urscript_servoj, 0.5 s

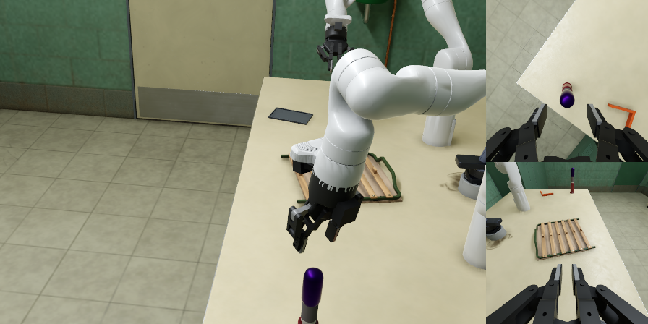R joints -65 43 -48 99 -22 73 121, 437 -338 249, 0 83 -56, 100 0 0, 15. L joints -69 54 -70 47 39 98 76, 495 721 301, 13 -17 -98, -80 -60 0, 60. Camera 543 1535 884, 9 -87 -48, -99 -12 3
servoj([-1.1277, 0.7553, -0.8326, 1.7252, -0.3877, 1.2755, 2.1080]) # right
rq_move(210) # right
servoj([-1.1982, 0.9491, -1.2151, 0.8124, 0.6762, 1.7154, 1.3201]) # left
rq_move(74) # left

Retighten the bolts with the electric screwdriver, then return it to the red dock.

halt
